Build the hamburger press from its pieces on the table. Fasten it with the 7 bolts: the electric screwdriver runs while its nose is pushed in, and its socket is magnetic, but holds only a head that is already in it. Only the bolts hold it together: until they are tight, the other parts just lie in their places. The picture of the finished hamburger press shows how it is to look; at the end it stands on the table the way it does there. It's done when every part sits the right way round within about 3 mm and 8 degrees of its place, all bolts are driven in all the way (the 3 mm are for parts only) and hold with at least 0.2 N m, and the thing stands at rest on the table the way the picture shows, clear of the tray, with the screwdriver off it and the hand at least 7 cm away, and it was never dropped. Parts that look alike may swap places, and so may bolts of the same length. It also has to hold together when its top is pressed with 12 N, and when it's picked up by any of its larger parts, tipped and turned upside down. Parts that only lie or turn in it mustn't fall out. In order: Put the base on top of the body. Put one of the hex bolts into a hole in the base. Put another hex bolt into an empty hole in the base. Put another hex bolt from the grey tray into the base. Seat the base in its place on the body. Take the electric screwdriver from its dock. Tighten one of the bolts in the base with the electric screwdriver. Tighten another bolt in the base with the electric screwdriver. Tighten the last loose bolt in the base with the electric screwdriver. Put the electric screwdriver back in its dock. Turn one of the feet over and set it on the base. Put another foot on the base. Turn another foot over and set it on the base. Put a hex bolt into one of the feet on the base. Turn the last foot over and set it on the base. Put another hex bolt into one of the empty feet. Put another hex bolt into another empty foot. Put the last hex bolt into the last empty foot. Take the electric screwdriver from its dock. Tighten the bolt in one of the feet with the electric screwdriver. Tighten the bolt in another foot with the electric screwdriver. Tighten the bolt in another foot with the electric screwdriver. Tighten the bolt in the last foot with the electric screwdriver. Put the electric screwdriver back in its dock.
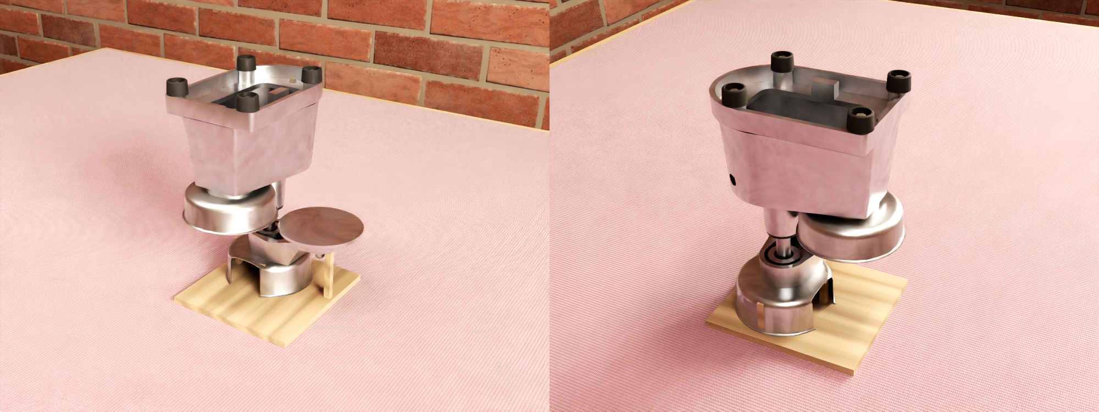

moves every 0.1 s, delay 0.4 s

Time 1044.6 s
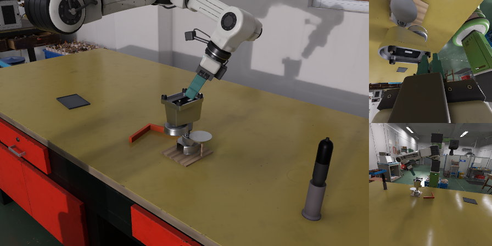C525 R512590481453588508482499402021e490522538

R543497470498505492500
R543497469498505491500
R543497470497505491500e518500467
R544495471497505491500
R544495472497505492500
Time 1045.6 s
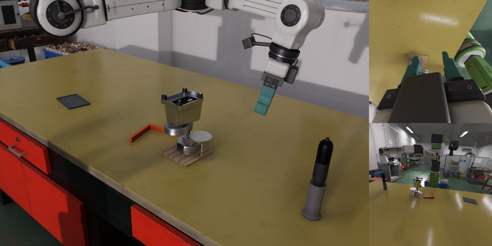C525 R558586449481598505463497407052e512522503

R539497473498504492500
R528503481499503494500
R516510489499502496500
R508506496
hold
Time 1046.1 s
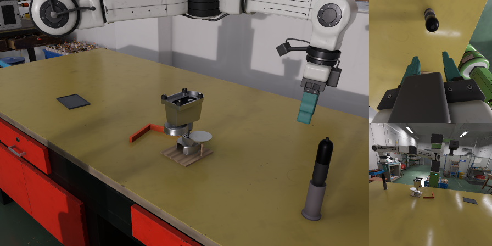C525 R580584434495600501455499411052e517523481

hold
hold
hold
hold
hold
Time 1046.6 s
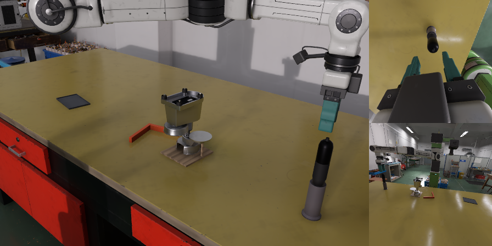C525 R586586429499600500453500412052e518526475

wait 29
R500501499
R501507496
R501515492
R500523492
R500528495
R500532497
R500532499
R501528501
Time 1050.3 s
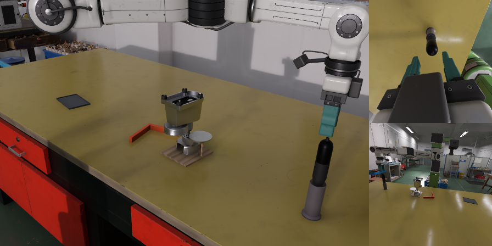C525 R586591427499600500453500412052e518529472

R500522501
R500518501500500499500
R500517501
R500511500
hold
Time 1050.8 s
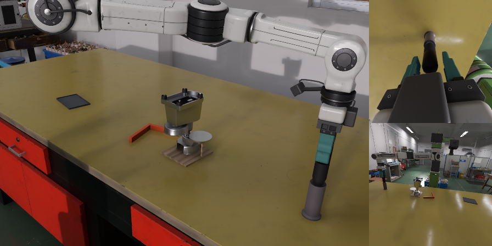C525 R586606426499600500453500412052e517538470

hold
R500499500500500500460
R500499500500500500460
R500499500500500500460
hold
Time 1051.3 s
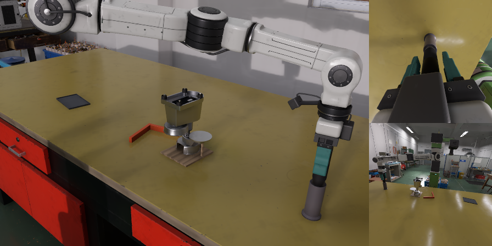C525 R586612426500600500453500412052e517541470

R500500500500500500460
R500500500500500500464
hold
hold
hold
hold
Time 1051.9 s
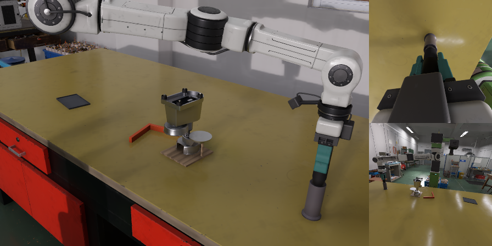C525 R586612427500600500453500412032e517541470

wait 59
R499495499
R500483499
R500471499e502481503
R501464501
R500462501
R500463501
R500463500
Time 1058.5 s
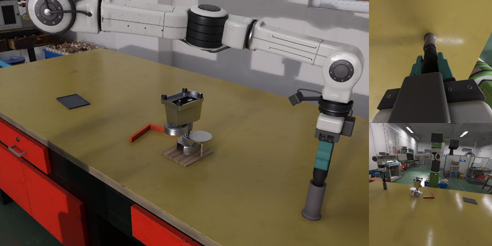C525 R586606426500600500452500412032e517537470

R501464500
R499462502
R493458506
R488454510e497471520
R485452513
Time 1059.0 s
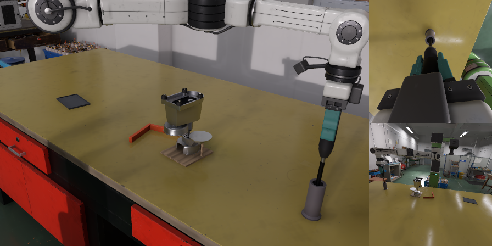C525 R587587426500600500453500412032e518527472

R483452514
R481452516
R478454518e489472527
R475457521
R471462525
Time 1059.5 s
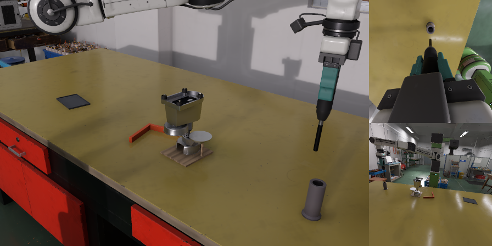C525 R581564432500600500453500412032e516513482

R467468529e482478541
R464475533
R462482534
R461489535e473490545
R461492536
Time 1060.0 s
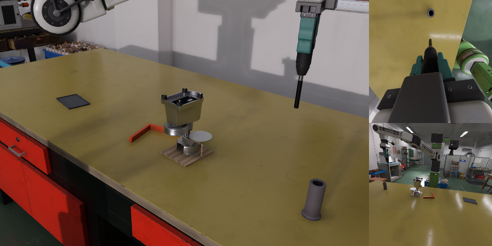C525 R567543444500600500453500412032e508500500

R460495537
R459499536e467498542
R459502536
R459504535e463502538
R461509536
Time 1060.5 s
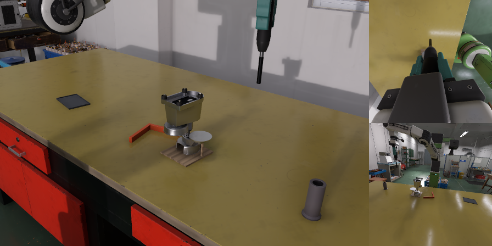C525 R547537463500600500453501412032e494495524

R463512535
R465517534e462513532
R467523532
R468529529
R470533526e464522523
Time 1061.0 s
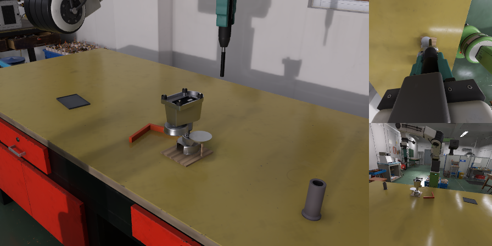C525 R526541482500600500453500412032e475498545

R475532521
R484528513
R493519506
R497508502
hold
